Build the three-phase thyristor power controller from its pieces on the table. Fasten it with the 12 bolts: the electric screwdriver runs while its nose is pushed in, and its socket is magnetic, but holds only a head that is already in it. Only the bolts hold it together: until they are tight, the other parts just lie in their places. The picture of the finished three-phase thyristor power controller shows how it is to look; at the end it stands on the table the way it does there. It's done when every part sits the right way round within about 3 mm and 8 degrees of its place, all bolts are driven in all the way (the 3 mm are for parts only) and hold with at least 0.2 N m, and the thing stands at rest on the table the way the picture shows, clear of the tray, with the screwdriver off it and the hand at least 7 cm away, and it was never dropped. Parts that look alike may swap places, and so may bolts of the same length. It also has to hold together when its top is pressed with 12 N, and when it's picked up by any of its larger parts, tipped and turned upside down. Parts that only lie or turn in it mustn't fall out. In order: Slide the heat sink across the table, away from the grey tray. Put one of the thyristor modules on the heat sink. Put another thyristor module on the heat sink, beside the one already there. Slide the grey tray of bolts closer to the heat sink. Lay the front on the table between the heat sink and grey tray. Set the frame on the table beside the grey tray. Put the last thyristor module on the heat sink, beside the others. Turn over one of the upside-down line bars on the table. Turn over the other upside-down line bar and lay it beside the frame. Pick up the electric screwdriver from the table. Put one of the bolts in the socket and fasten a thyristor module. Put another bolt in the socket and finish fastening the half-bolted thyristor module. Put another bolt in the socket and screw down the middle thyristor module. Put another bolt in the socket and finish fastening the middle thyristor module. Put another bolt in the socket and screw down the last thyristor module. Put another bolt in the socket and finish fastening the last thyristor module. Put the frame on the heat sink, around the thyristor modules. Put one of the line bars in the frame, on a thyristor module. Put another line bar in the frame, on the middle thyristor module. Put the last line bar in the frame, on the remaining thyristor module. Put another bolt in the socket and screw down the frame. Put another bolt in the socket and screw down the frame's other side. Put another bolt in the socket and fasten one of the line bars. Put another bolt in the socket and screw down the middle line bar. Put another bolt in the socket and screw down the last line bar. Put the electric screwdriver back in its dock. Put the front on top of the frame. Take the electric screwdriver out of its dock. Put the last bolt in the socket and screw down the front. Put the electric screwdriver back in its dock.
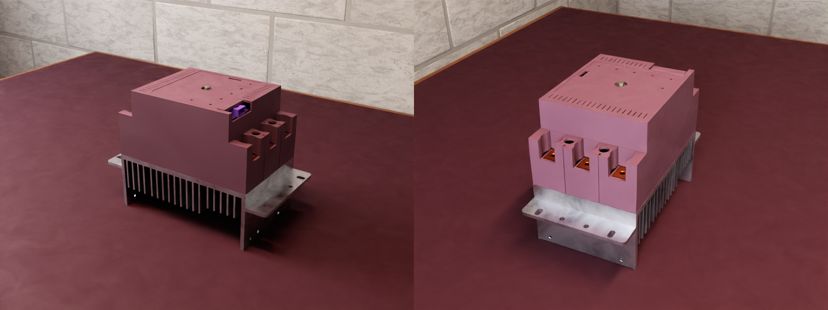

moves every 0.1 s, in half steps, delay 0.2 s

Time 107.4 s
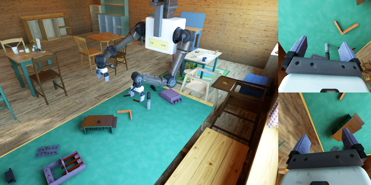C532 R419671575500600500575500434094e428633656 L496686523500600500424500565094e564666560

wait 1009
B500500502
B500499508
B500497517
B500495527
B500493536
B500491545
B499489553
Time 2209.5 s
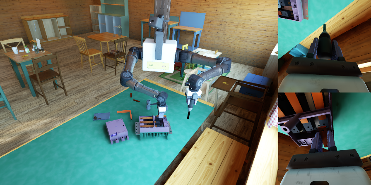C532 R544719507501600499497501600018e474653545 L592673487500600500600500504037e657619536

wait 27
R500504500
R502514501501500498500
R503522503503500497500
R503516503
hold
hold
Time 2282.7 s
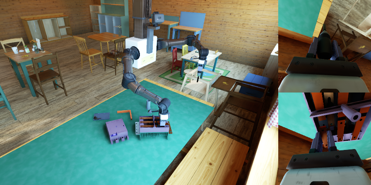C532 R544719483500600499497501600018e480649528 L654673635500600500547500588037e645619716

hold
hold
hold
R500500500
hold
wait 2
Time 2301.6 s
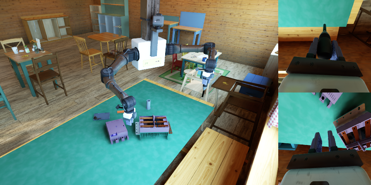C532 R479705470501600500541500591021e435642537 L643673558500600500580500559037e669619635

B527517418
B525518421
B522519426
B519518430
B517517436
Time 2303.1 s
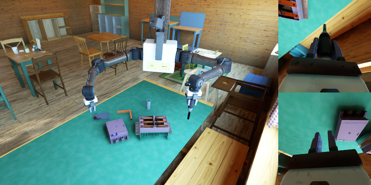C532 R407705506501600499585500552021e410642587 L593673486500600500600500503037e658619535

hold
hold
hold
hold
hold
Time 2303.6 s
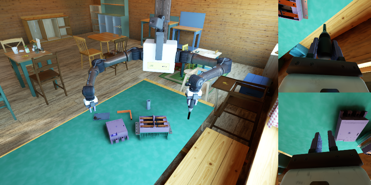C532 R407705506501600499585500552021e410642586 L593673486500600500600500504037e658619535

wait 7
R502508507500492500489
R502520520500480500500
R503536537501464498500
R506550549501448498500
R509560555500440497500
R508562556500438497500
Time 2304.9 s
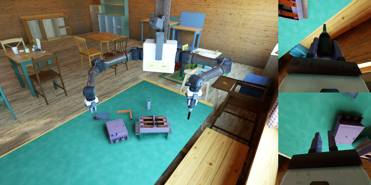C532 R408707509501600499580500561021e408644590 L593673486500600500600500504037e658619535

R508560556500438497500
R509560555500438497500
R509562555500438497500e490510531
R508562553500438497500
R508562553500438497500
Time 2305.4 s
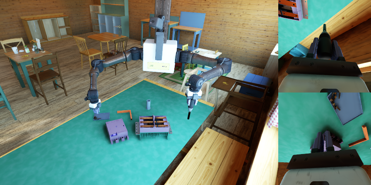C532 R410724524503600501531498595010e404649600 L593673486500600500600500504037e658619535

R511562556500436497500
R509554552498442496500
R507542542497454497500
R501526527498472499500
R501510511500488500500
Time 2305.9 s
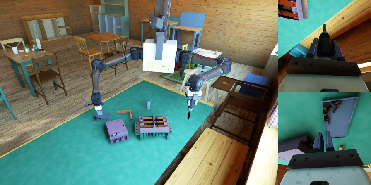C532 R413740539505600503475499597010e402652608 L593673486500600500600500504037e658619535

R502502501
R501500498500500500500
hold
hold
hold
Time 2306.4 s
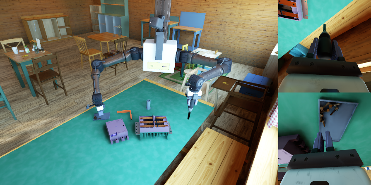C532 R413744543505600503463499593010e402653610 L593673486500600500600500504037e658619535

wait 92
R499510502500498500500
R497524503
R497536503500498500500
R497542503500498500500
R499536502
R500524500
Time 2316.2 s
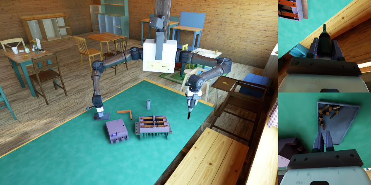C532 R412749543505600503462499592010e403655609 L593673486500600500600500504037e658619535

R498516499e503504490
R498516499
R501510498
R502504501
hold
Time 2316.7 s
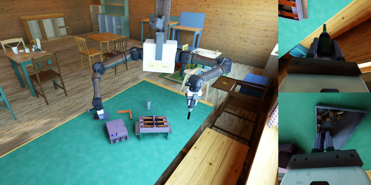C532 R412755543505600503461499592010e404658606 L593673486500600500600500504037e658619535

R500502500500500500491
hold
hold
hold
hold
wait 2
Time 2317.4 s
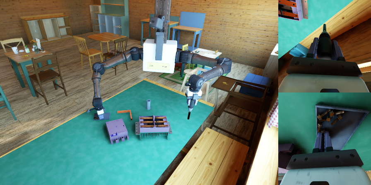C532 R412755543505600502461500592005e404659606 L593673486500600500600500504037e658619535

R500490500
R500474500
R498448499
R497430500
R497444500
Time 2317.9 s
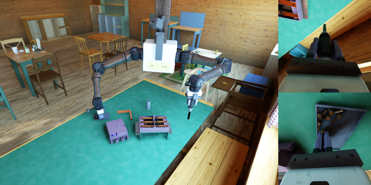C532 R412754543505600503461499592004e404657607 L593673486500600500600500504037e658619535

hold
hold
hold
hold
hold
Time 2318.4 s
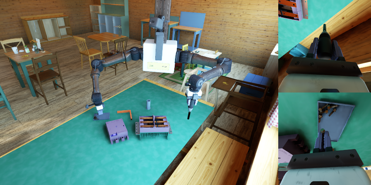C532 R412743543505600503461500592004e401652610 L593673486500600500600500504037e658619535

hold
hold
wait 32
R501498498501510498500 L482496509499494504500
R503498500501526498500 L461494519500486510500
R503500503501542496500 L433496533500480516500
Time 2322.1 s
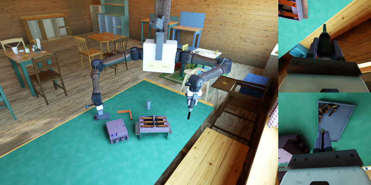C532 R412743543505600503461499592004e401652610 L593673486500600500600500504037e658619535

R503502505501554496500 L413500545501472521500e485502490
R503502505504560495500e497496503 L404504553501470524500
R505502504504562495500 L405508551501468524500
R503500500504562495500 L407512550502468525500
R503502503505560494500 L407518550505470525500
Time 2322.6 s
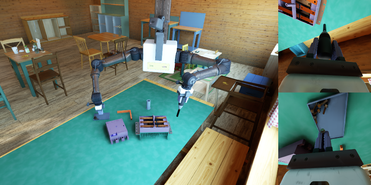C532 R413743544509600502499498600004e401653612 L575673496486599498596514523037e655620533

R503500505505560494500 L405520551507470526500e465518479
R503500505505562494500 L404522550507470526500
R503502505508562494500 L405522549508470525500
R503502505508560494500 L407526550508472525500
R503500503508560494500 L407526550510472526500
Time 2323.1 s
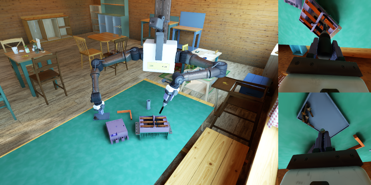C532 R414743545514599499553493585004e401652613 L550678509465593495580533550037e646625528

R503498503508562494500 L405528551512472526500e443540478
R502500504509562495500e499496504 L404530550512474526500
R502500504509560495500 L406532547512476526500
R503500503509560492500 L409532547514476527500
R503502503509562492500 L412536549515476526500
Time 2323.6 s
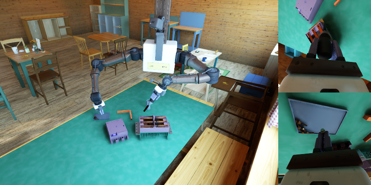C532 R414744546519598498589484543004e400653615 L526685522447584492556542571037e631635522

R502500504511560493500 L414536551516476524500
R503500503511560493500 L411536551517478527500
R502500501511560493500 L412540549517480527500
R502500504512560492500e497494503 L414542548518480525500
R502500504512560492500 L415544546518480525500
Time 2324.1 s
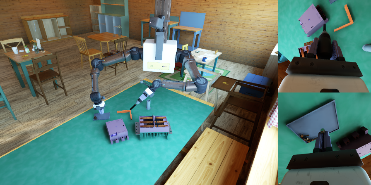C532 R415744547522597495597477494004e400653617 L505694533432573490533541585037e614657522

R500498503512560492500 L415546543518482525500
R502498504513560490500 L416548545518484525500
R502500504515560492500 L418548546519484524500
R502500504515560492500 L423550546519486524500
R500500503515560492500 L427556544518486522500
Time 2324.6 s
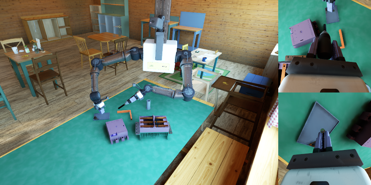C532 R415744548526596492573475437004e400652618 L480707546418556488507529595037e598684535

R500500503513560490500 L432554532514490517500
R500500503513558490500 L438544519510494513500
R500498500512550492500e499492502 L448530503
R498498499511538493500 L464520496
R498498499505524497500 L480510496500500500500
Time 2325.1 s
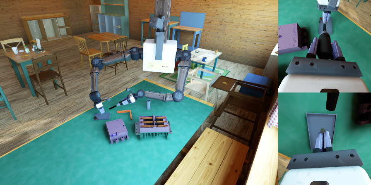C532 R415744549529595490527481406004e399652620 L461720556411544487493515599037e584702554

hold
R502500501
L501498498499500502500
hold
hold
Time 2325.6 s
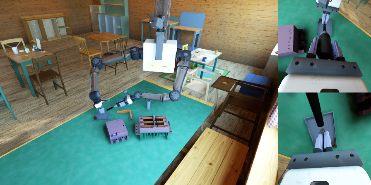C532 R415744549530595488508485401004e399651620 L456723555411543487492514599037e579702557

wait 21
R503498500500500500504
R510494500
R513492500
R508494499
R503496500
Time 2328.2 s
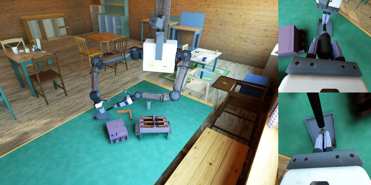C532 R416743549530595488508485401004e399651620 L456723555411543487492514599037e579702557

hold
hold
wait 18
R503500500
R504500501
R507498501
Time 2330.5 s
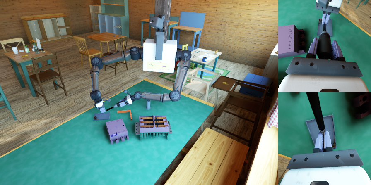C532 R417742549530595488508485401004e399650620 L456723555411543487492514599037e579702557

R507496501
R507496501
R510496500
R513494500
R513494500501500498500
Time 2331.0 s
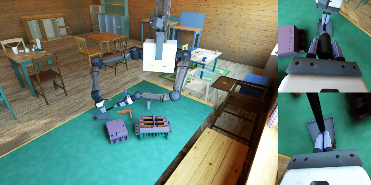C532 R418742550530595488508485401004e399650621 L456723555411543487492514599037e579702557

R510494500
hold
hold
R504500498
R506500499
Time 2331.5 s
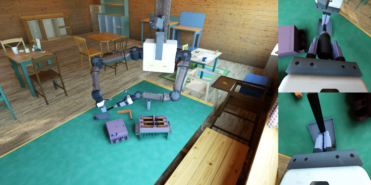C532 R420741550529595489508486401004e399650621 L457722555411543487492514599037e580702557

hold
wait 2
R503500500
R501500498
hold
hold
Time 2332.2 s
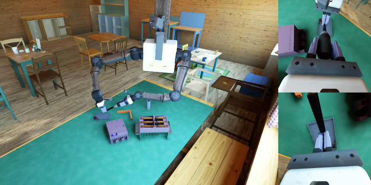C532 R420741550529595489508486401004e399650621 L457723555411543487493514599037e579702556

hold
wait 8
R503498500
R507496501
R510494503
hold
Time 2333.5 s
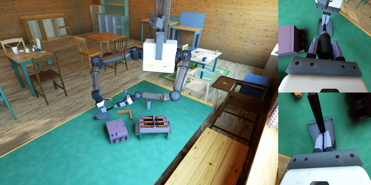C532 R420741550529595489508486401004e399650621 L456723555411543487492514599037e579702557

R506496499
R505498497
hold
R506498499
hold
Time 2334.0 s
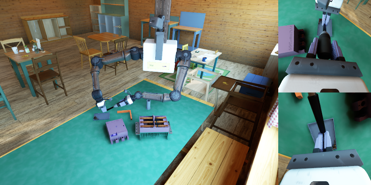C532 R420741550529595489508486401004e399649621 L457722555410543487493514599037e580702556

hold
R503498500
R501500498
R501502498
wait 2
R503498500
hold
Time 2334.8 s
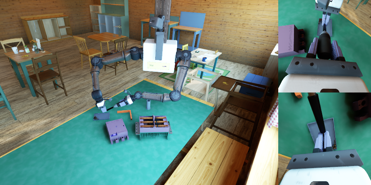C532 R420741550530595489508486401004e399650621 L456723555411543487492514599037e579702557

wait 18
R503500500500498500514
R503500500500498500508 L494504498
R500502500 L495504496
R485508496 L508498499
R474514494498496499494 L522484502
R472514493495482503500 L530466491501500496500e524486468
R479510493489464507500 L532448480502500491500
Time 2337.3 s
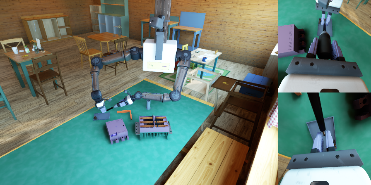C532 R418742549530595489509486401010e399650621 L457723555411543487492514599037e580702557

R486504491487448510500 L533434463503498484500
R492502491485440511500e503500487 L535428454504498480500
R495502491485436511500 L542428449505500475500
R495500491485436511500 L549434447505500475500
R497502495485436511500 L554438444505500473500
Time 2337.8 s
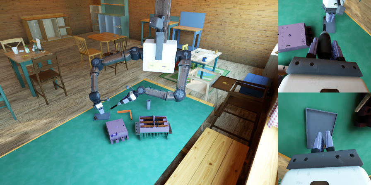C532 R414744548527596491548478415010e400652618 L466708548417555487493512599037e585692544

R497500495485436511500 L556444445505500473500
R495500493487434510500 L560446446505498473500
R495500491487434510500 L566448446505498473500
R496502492488434511500e502498486 L572450445505498473500
R498502490488436511500 L576456446506500471500
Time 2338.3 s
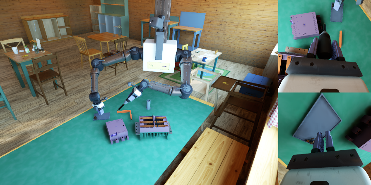C532 R413744545523597493588476460010e400653616 L481694534434574490495509599037e591673529

R495500491490434509500 L580462444504498470500
R494500492490434509500 L582466446504498470500e542438478
R494500492491434508500 L586472449504498470500
R496500492491434508500 L589474449506498471500
R496500492491434508500 L592480452505498473500
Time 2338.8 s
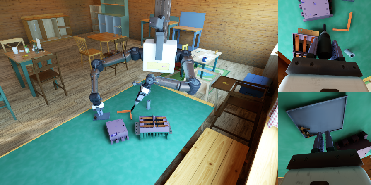C532 R412745543518598495597484519010e401653613 L501684520456590493497506600037e602656521

R495500491492434509500 L594486453503498471500
R494500492492434509500e504496485 L594492456504498470500
R494500492494434508500 L594496456506498471500
R492500491494434508500 L595502457505498473500
R495500491496434507500 L594512461503500474500
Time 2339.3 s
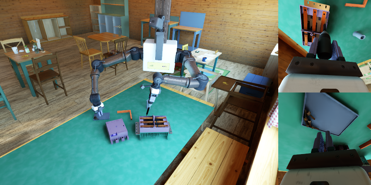C532 R411745541513599497573492568010e402654611 L523681510478598496496503600037e614646520

R496498492496434507500 L580526470504500477500
R498500490496436507500 L563538477502498476500
R498500490498448506500 L536540488
R498498493499460504500 L515538494
R497498497499478502500 L506530499
